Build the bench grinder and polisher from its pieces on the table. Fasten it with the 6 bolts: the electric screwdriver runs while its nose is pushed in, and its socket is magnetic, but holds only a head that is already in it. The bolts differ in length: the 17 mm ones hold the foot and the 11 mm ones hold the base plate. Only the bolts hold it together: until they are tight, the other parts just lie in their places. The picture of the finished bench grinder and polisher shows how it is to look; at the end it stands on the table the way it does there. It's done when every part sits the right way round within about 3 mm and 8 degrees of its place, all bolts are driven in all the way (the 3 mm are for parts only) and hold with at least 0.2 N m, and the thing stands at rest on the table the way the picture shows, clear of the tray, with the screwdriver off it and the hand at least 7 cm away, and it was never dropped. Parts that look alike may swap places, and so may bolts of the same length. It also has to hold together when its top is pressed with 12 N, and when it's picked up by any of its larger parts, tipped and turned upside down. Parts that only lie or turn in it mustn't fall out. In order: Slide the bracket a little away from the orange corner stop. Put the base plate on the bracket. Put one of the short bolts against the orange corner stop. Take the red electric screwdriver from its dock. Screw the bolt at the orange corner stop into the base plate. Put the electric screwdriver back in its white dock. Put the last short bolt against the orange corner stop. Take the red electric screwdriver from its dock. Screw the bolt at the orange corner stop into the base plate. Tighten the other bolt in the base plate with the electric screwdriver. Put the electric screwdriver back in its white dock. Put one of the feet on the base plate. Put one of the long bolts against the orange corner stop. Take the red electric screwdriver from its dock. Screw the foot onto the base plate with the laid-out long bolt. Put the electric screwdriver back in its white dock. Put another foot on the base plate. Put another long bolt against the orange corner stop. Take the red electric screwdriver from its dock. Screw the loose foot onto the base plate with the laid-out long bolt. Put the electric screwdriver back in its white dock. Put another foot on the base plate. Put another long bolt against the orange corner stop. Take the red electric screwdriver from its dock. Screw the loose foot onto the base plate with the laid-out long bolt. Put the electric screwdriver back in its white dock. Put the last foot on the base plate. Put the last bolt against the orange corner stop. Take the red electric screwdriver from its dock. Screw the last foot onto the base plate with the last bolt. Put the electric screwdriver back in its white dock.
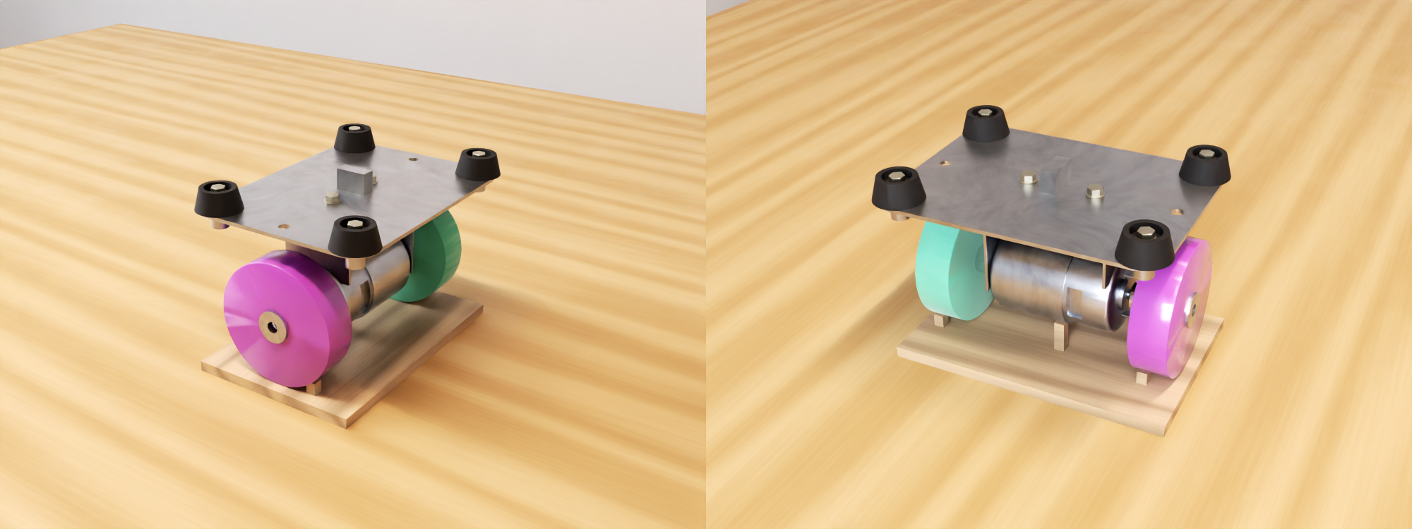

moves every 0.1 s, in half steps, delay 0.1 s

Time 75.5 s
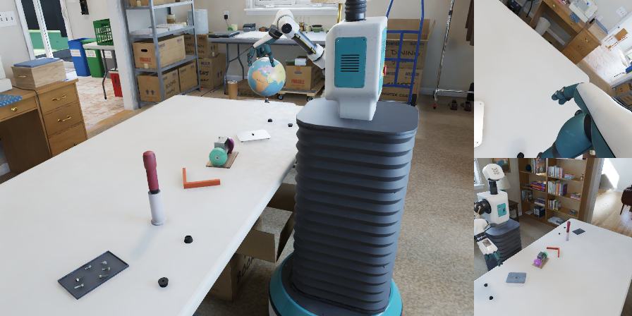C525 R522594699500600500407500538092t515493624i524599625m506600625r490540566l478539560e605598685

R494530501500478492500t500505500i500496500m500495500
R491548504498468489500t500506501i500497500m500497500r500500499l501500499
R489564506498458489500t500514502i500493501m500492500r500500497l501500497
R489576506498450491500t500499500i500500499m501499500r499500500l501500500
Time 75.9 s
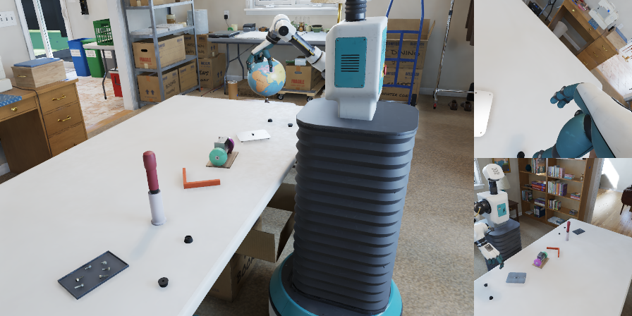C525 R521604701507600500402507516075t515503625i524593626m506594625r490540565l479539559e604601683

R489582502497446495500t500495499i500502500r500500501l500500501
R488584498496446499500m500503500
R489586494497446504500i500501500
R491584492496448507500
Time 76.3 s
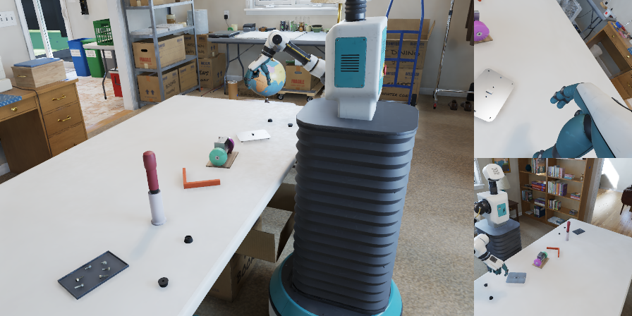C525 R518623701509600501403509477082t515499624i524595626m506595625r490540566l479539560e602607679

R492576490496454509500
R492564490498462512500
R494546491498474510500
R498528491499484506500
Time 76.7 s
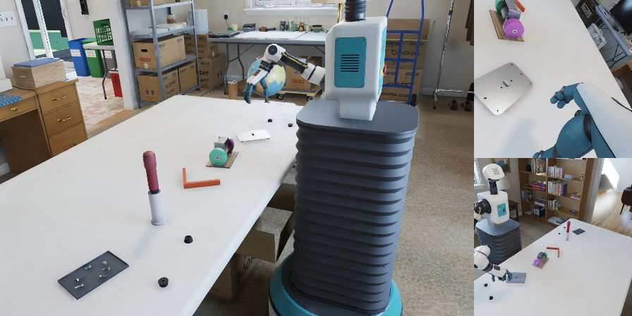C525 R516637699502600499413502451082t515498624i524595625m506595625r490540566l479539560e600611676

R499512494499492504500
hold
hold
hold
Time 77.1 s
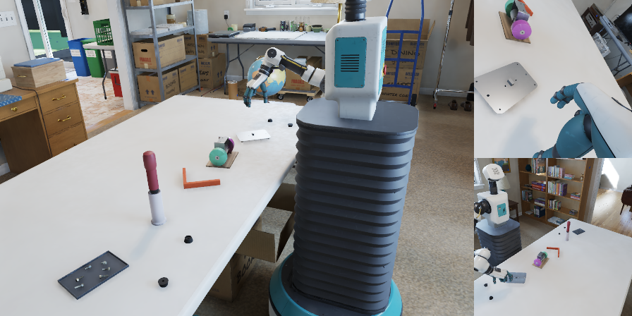C525 R516639699501600499415500448082t515498624i524595625m506595625r490540566l479539560e600611675

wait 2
R500488498
R500474498502498500500e498478498
R500460498e497462495
R500458498e495456493
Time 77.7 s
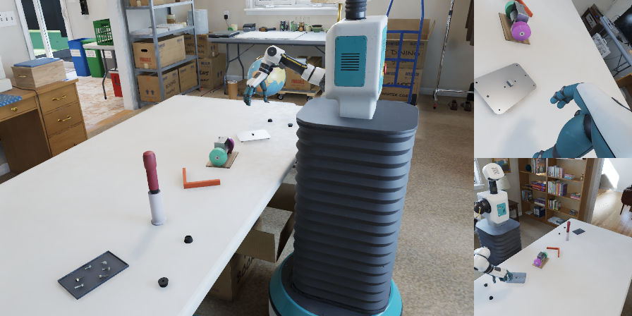C525 R516635699500600500415500447082t515498624i524595625m506595625r490540566l479539560e600607675

R501474496
R501490496
hold
hold
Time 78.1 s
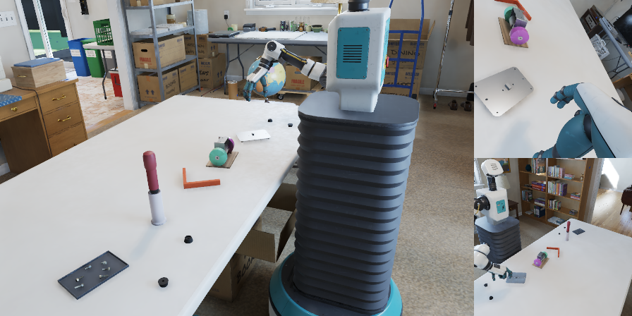C525 R516632699501600500415500447082t515498624i524595625m506595625r490540566l479539560e600605674

hold
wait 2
B500500501
B498500507
B495500517
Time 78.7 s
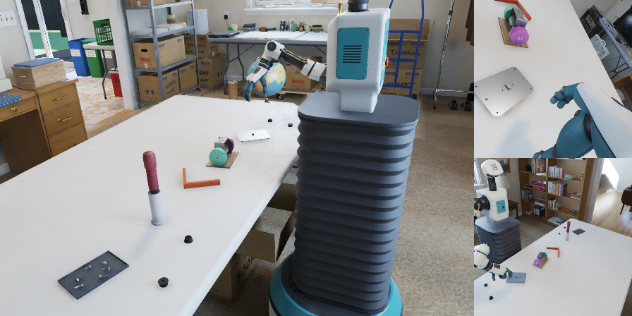C525 R515632699500600500415500447082t515498624i524595625m506595625r490540566l479539560e599605674

B492500528
B489500539
B486499550
B484499559
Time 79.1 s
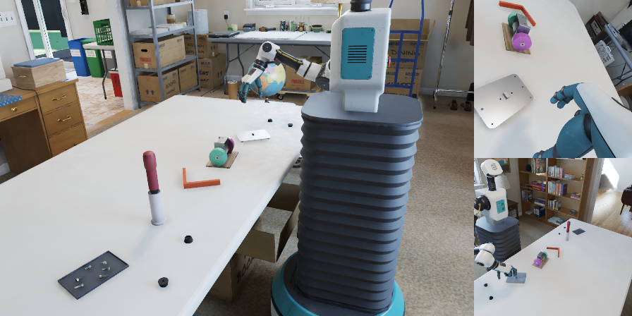C525 R507632689501600500421500439082t515498624i524595625m506595625r490540566l479539560e592605673

B482499566
B480499572
B479498576
B479498577
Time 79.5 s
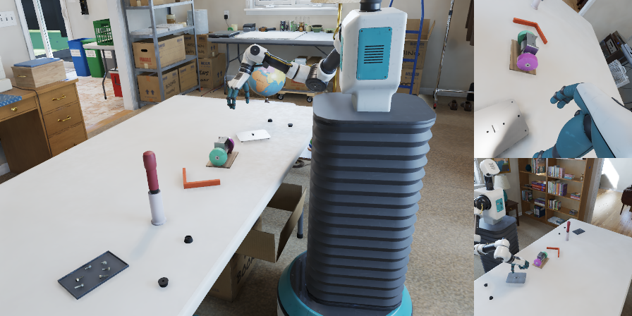C525 R492632667501600500435500424082t515498624i524595625m506595625r490540566l479539560e578605668

B478498579
B479499577
B480499576
B481499569
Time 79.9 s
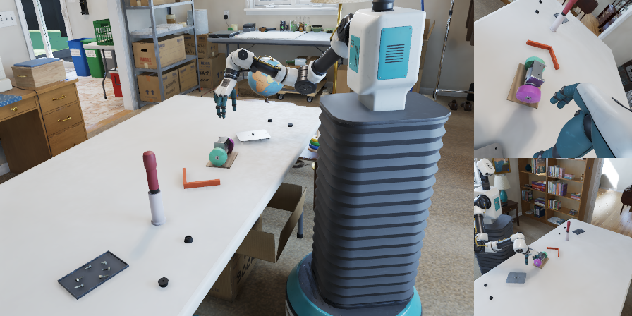C525 R481632639501600500455500411082t515498624i524595625m506595625r490540566l479539560e564605659

B482499562
B485499556
B487499548
B490499536
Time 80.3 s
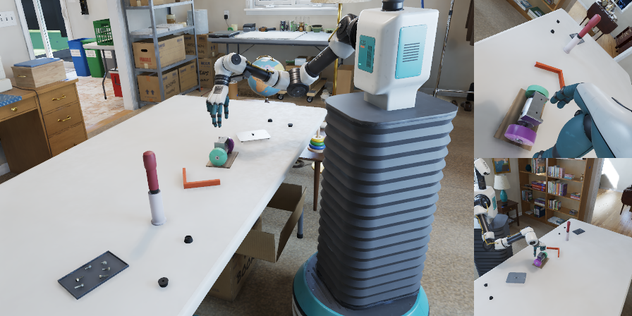C525 R478632615500600500472500404082t515498624i524595625m506595625r490540566l479539560e556605651

B493500526
B496500515
hold
hold
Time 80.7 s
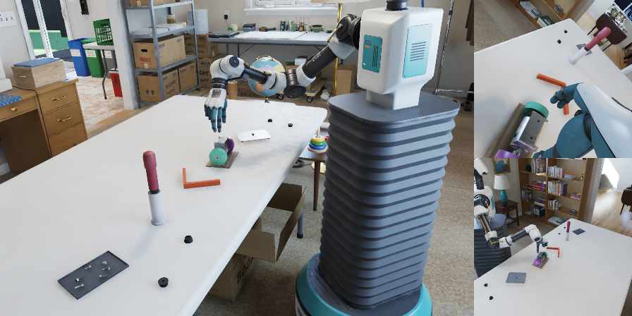C525 R477632606500600500478500402082t515498624i524595625m506595625r490540566l479539560e553605648

hold
hold
hold
hold
hold
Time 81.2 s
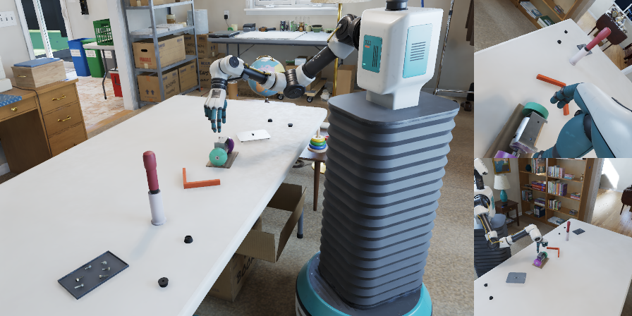C525 R477632606501600500478500402082t515498624i524595625m506595625r490540566l479539560e554605648

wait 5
R502502498
R502508498
R501512496
R501512496500502502500
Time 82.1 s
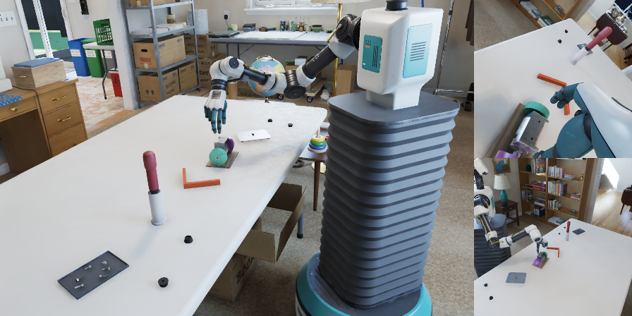C525 R477634606501600500478500402082t515498624i524595625m506595625r490540566l479539560e554605648

R501510494
R503510496
R503506496
hold
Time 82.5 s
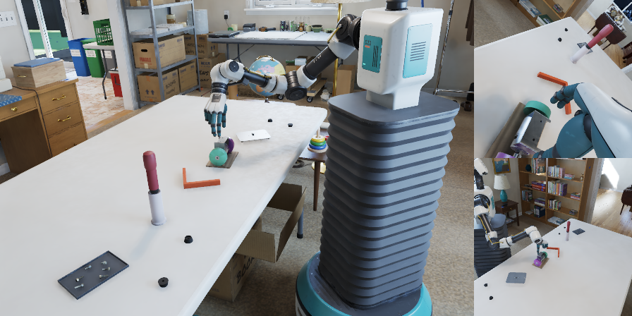C525 R477637606500600500477500403082t515498624i524595625m506595625r490540566l479539560e555607647

hold
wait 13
R502498498
R502502498
R502510498
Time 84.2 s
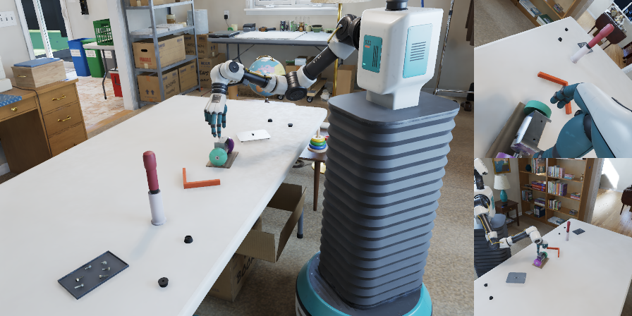C525 R477637605500600500477500403082t515498624i524595625m506595625r490540566l479539560e555607647

R504518501
R504524501
R504524501
R502524498
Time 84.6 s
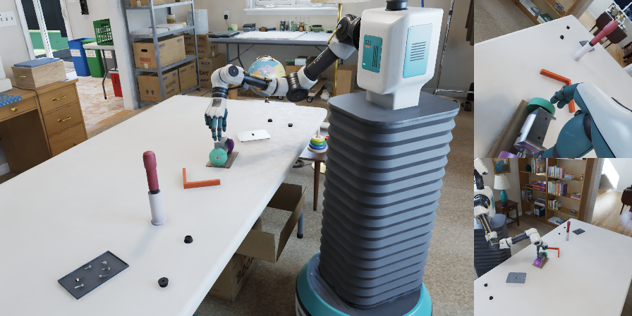C525 R477642606500600500477500403082t515498624i524595625m506595625r490540566l479539560e556608646

R502524498
R502520498
R504512501
R504506499
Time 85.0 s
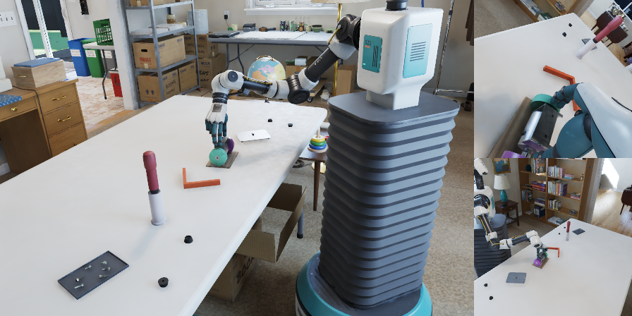C525 R477647606500600500477500403082t515498624i524595625m506595625r490540566l479539560e557610645

hold
hold
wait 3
Rt500509500i500491500m500491500
Rt500512500i500488500m500488500
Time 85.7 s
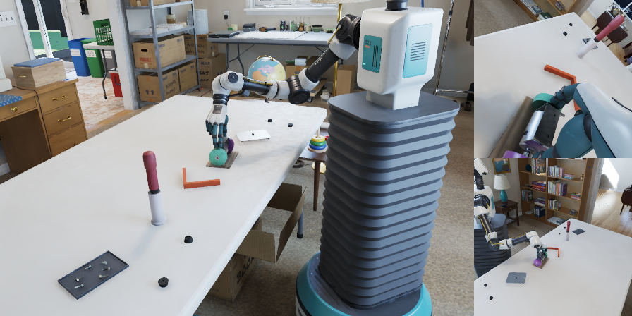C525 R477648606500600500477500403077t515501625i524593625m506593625r490540566l479539560e557610644

Rt500511500i500489500m500488500
Rt500511500i500490500m500489500
Rt500508500i500496500m500496499r500500499l500500499
R502496500502498500500t501521498i499491499m500492498r500500497l500500497
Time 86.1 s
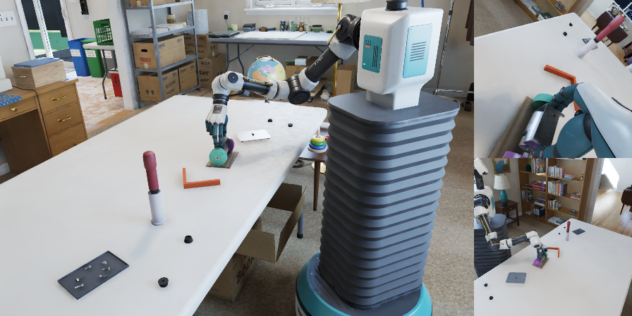C525 R477648606500600500477500403062t515507625i524584626m506584626r490540566l479539560e557610644

Rt502534494i499485498m500486496l501500497
Rm500485497r500500497
Rt502534493i499481498m500482496r500500497l501501497
hold
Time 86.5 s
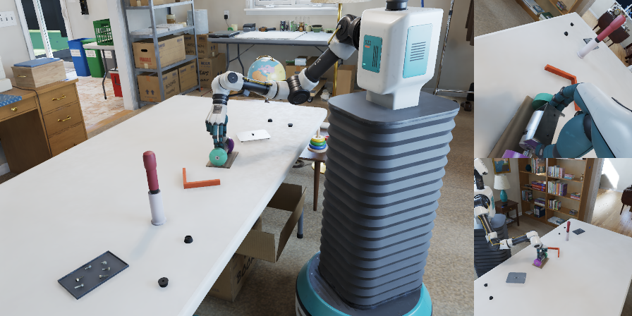C525 R477648606500600501478501402060t516510625i524585625m506585625r491540562l479539556e557610644

Ri498481498r500500497l500500498
Rr500500497l500500498
Rl500500498
Rr499501498l500501498
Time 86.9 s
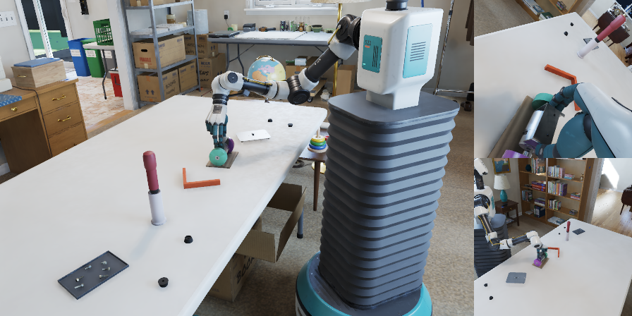C525 R477648606500600501478501402060t516510625i524584625m507585625r490540558l479540552e557610644

hold
Rt501534493l500501499
Rr500501499l500501499
hold
R502492500r500502499
R502486498
R502482500498502502500
R499478504m499482496
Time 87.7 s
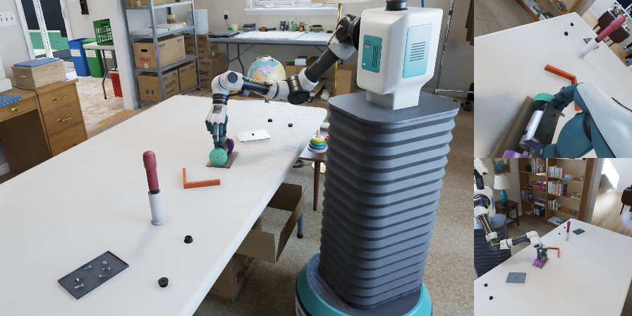C525 R477647606500600500477500403060t515510625i524584625m507585625r490543556l478542551e557610645

R498474510
R494470517
R491478527
R491488525
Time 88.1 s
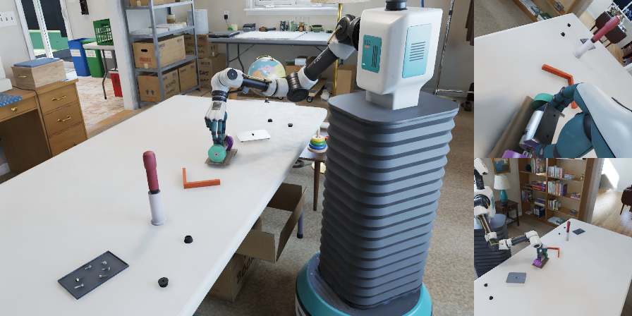C525 R476644610499600500477499403060t515510625i523584625m506584625r490543556l478542551e556607648

R494494517
R499496506
R502498502
R502498498
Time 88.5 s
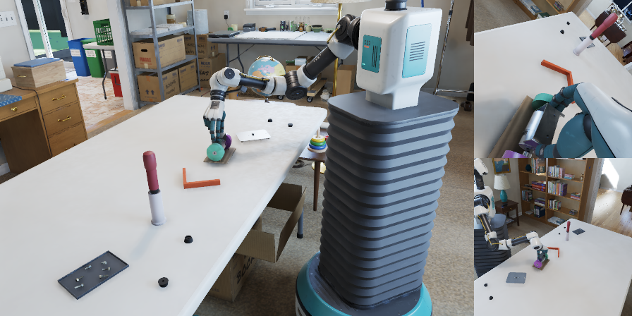C525 R474646612499600499477499403060t515510625i523584625m506584625r490543556l478542551e556606649

R502498498
R502498498
R504498499
R504496499
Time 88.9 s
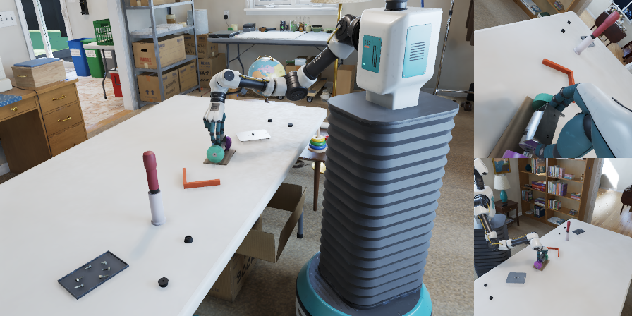C525 R474647612499600500477499403060t515510625i523584625m506584625r490543556l478542551e556607648

R504496499
hold
R504496501
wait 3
Rt502532494i499482498m500483496
R504502501t501516499i500491500m500492499
Rt500499500i500501500m500501500
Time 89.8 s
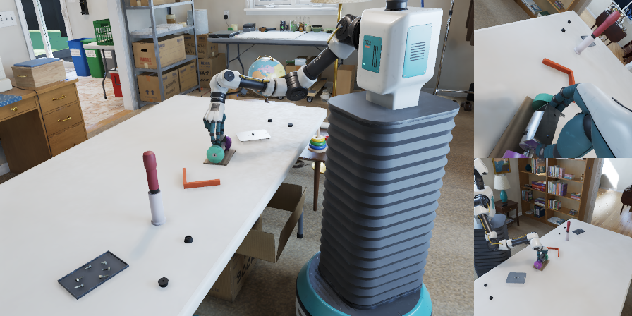C525 R474648612499600500477500403060t515509625i524585625m506585625r490543556l478542551e556607647

R504502501t500498500i500502500m500502500
Rt500496500i500504500m500504500
Rt500492500i500506500m500506500r500499502l500499501
Rt500496500r500499504l500499503
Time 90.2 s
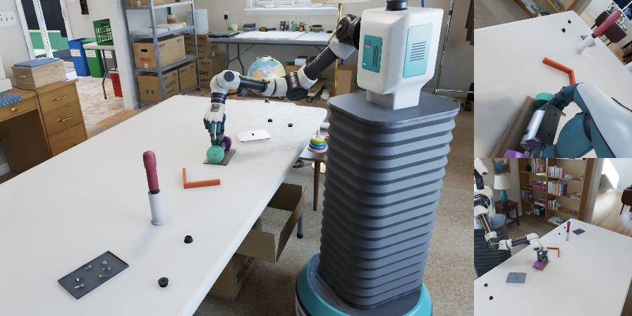C525 R475648612499600500477499403070t515504625i524590625m506590625r490542557l478541551e556607647

Rt500493500i500507500m500507500r500497505l500499503
Rt500493499i500505500m500504500r500499506l501499505
Rt500492499i500506500l500500503
Rt500491499i500502500r500501503l500500503
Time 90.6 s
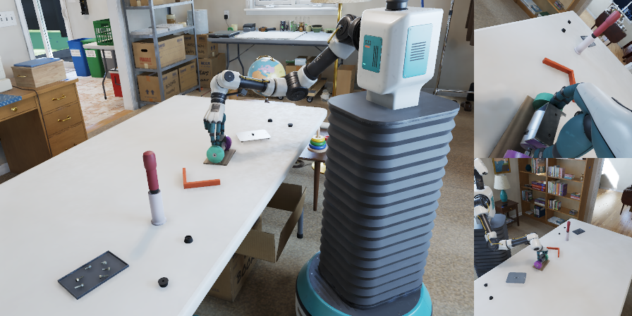C525 R475648612499600499477499403077t515503625i524596626m506593625r490540563l478540556e556607647

Rt500491499m501503500r500500502
Rt500490499i500499500
Rt500490498m501504500r500499501l501499502
Rt500489498m500505500r500500501
Rt500488498m500505500
R504498501t500488498m500506500
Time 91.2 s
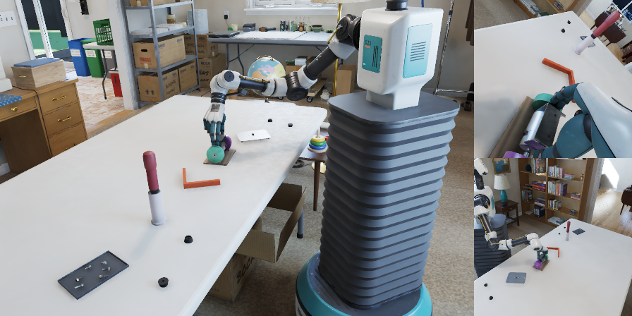C525 R474648612499600499477499403078t515502625i523596626m506594625r490540566l479539560e556607647

R504494501t500488498
R504484503t500489498i500501500
R502470502t500505500i500498500m500496500r500500499l500500499
R502454498t500520502i500494501m500491500r500500497l500500498
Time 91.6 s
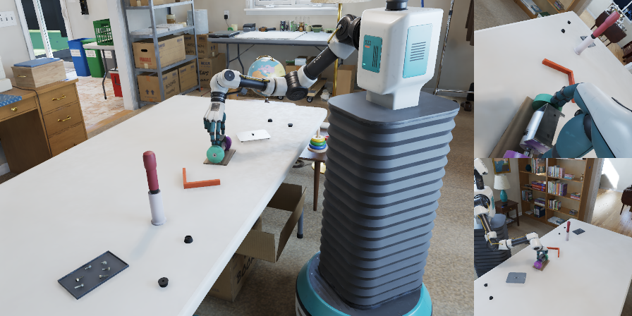C525 R475646613499600500477499403089t515493624i523596626m507598625r490540566l479539559e556606649

R503448496t501529501i500489501m500487500l500500497
R503456496t500497499i500502499m500501500r500500501l500500501
R502472498t500488499
R502486498
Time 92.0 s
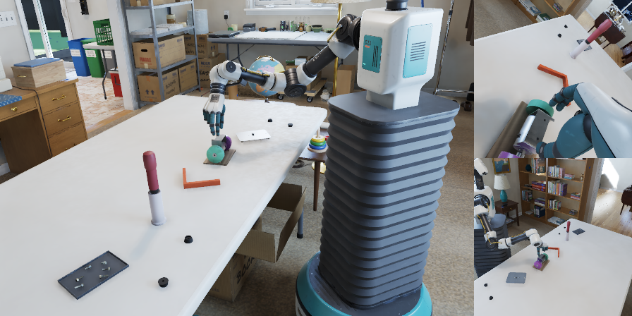C525 R475638612499600500477499403075t515503625i523593625m507593625r490540565l479539559e554604651

Ri500502500
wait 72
Ri500501500m500499500
Rt500497500i498503500m499488499
Rt500493500i495507500m498461482
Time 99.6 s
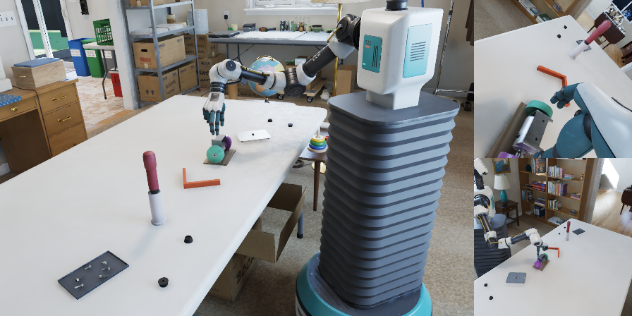C525 R475637612499600500477499403081t515498624i523597625m506591625r490540566l479539559e554604651

Rt500491499i493508499m499455463
Rt500493498i494506498m501469457
Rm501488473
hold
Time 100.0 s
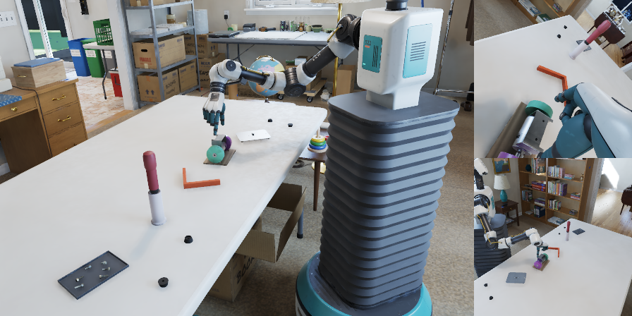C525 R475637612499600500477499403070t515489623i516603625m506545581r490540566l479539559e554604651

Rt500499500m500499494
hold
hold
hold
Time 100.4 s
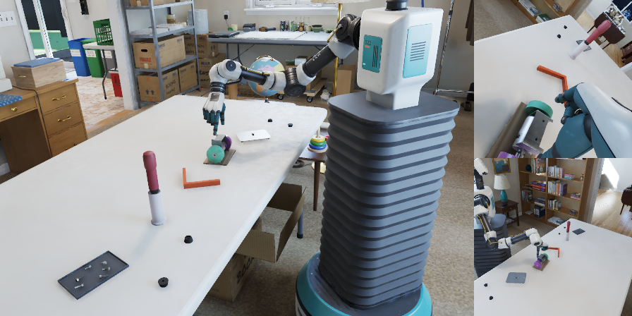C525 R475637612499600500477499403071t515488623i515603625m506544575r490540566l479539559e554604651

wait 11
Rt500501500i500499500
R501496506500504500500t500512502i500488501
R499494516502510500500t500514501i500489500
R498492532502520498500t500513499i500492498
R494488548502530498500t500510493i500491488
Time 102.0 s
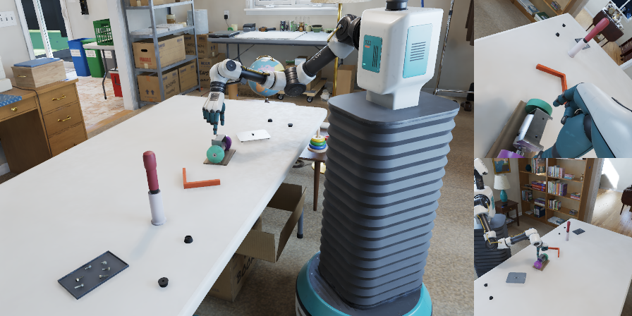C525 R474637615499600500472500404052t515500625i515590626m506544575r490540566l479539559e556602654

R491480564502542500500t500512485i500488482
R489470575500550500500t501510484i501490485
R490464569500548502500t501511489i501491493
R491462555497542504500t501512495i501490499
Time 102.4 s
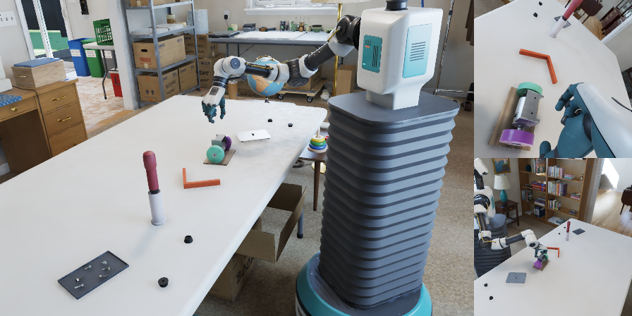C525 R472633629500600501444501417030t516515609i516576608m506544575r490540566l479539559e561592669

R493466535497532504500t501511499i501489500
R496472522498522502500t500501500i500500499
R498482510498512502500t500501499i500499498m501500498r500500498l500500499
Rt500504498i501496498m501500497r500500497l501500497
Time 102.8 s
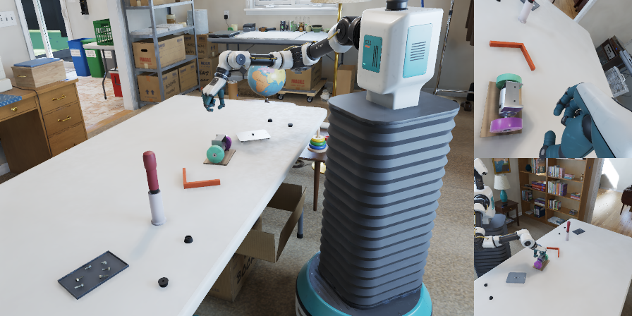C525 R470627636499600499428498431017t517524607i517569607m506544574r490540566l479539559e564582676

Rt500507498i501493498m500500497r500500497
Rt501506499i501494499m500500497r500500497l501501497
Rt501505499i501495499m500500497r500500497
Rt501504499m500500497r500500497l500500498
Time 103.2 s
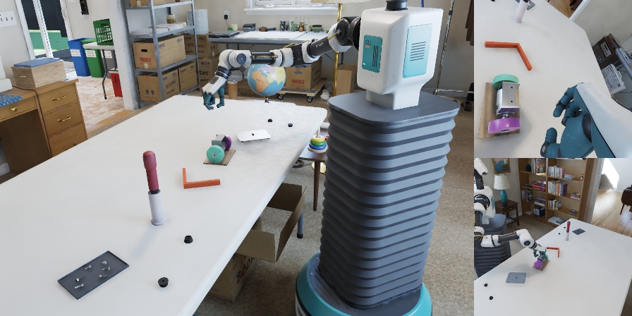C525 R470627636498600499428498431007t517531605i518562605m506544570r490540562l479540556e564582677

Rt500504499i500496500m500500497r500500497l500500498 B501501497
Rt500496502i499505503m500500506r500500503l500500502 B503506488
R500496498m500500506l500499503 B507512474
B511518460
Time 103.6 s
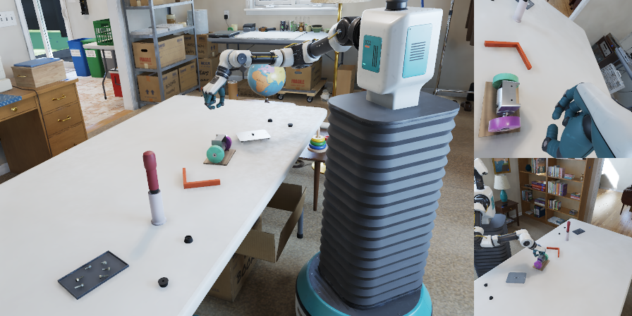C525 R471627639498600498426498433005t518532605i518562607m507543571r490540562l479540556e568582676

Rm500500502r500500502l500500502 B515524448
Rr500500502l500500502 B518528438
Rr500500502 B520531431
Rl500500501 B521532428
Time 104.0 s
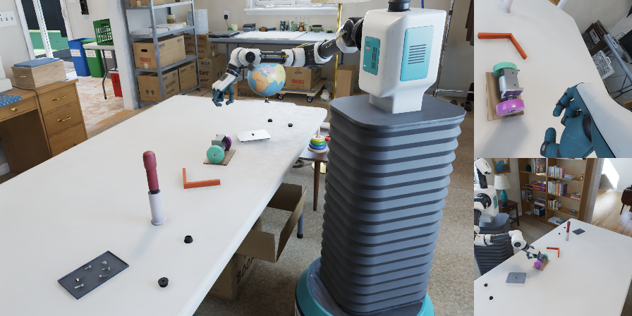C525 R482626650498600499416498446010t518530606i518565608m507543574r490540565l479539559e585582671

Rl500500501 B522532427
B521531429
B519529434
B516525444
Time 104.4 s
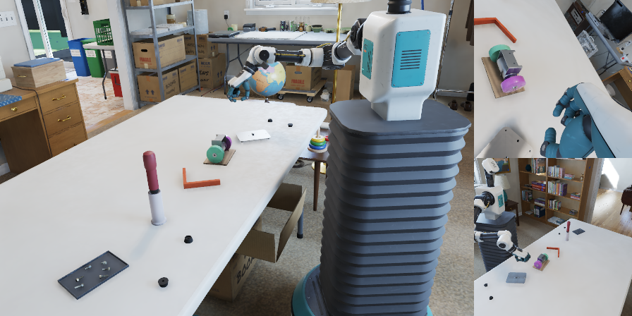C525 R499626662498600499406498465010t518530606i518565608m507543575r490540566l479539560e603582661

B512520455
B508514468
B505507483
hold
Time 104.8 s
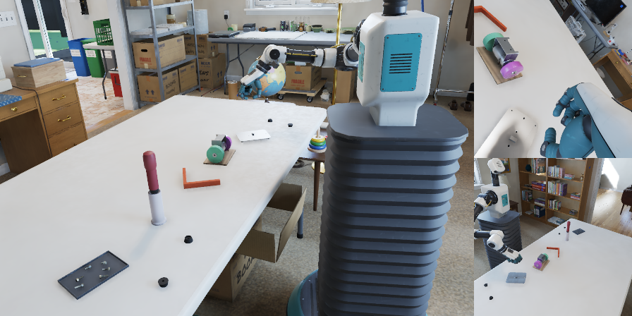C525 R509626667498600500403498477010t518530606i518565608m507543575r490540566l479539560e611582655

hold
hold
hold
hold
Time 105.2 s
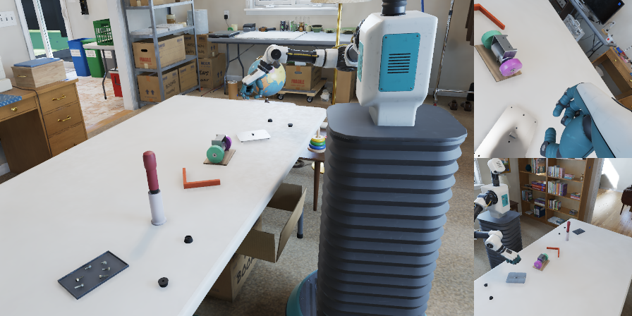C525 R509627668498600500403498477010t518530606i518565608m507543575r490540566l479539560e611582655

hold
hold
hold
hold
